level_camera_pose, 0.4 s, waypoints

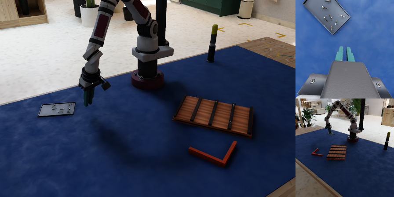R -247 592 920, -22 95 20, 65 -1 76, 10. Camera 653, 0 53 85, 100 -1 0
R438648480478595520565499576010

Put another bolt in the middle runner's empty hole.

R416651486471589536578500563010
